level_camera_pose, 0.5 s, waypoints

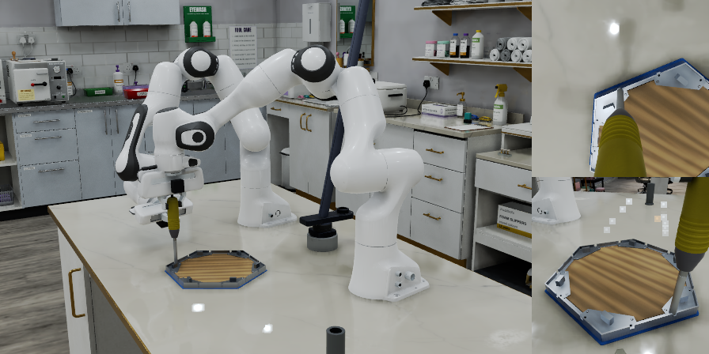R -307 602 1951, 62 26 -74, -77 0 -64, 2. L -287 509 1808, 1 100 -1, 82 0 57, 34. Camera 707, 0 23 97, 100 2 0
R423650738562526426423500436002 L428627702501600499582500557034

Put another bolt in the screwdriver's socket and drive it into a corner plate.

R423650738562526426423500436000 L428626702500600499582500557027
